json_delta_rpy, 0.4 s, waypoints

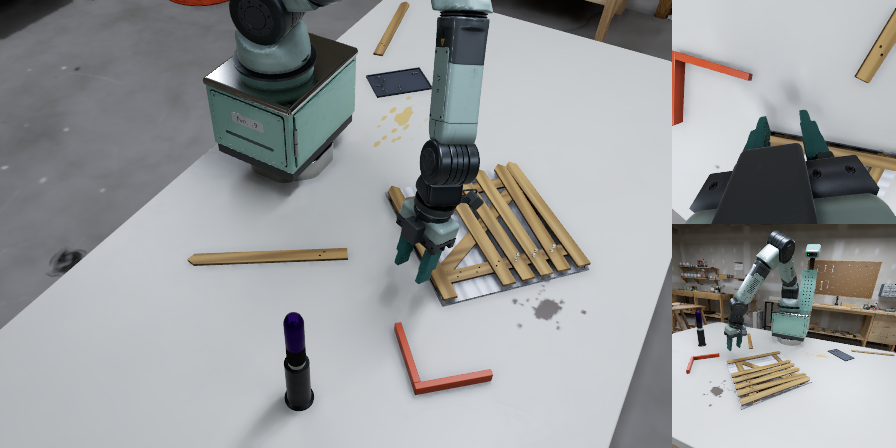R 411 -212 74, -8 -21 -97, -94 35 1, 44. Camera 681 -920 958, -36 59 -72, 85 52 0

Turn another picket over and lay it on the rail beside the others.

{"arm": {"position": {"x": -109.6, "y": 0.5, "z": -5.0}, "rotation": {"roll": -5.0, "pitch": 2.4, "yaw": -25.0}}}
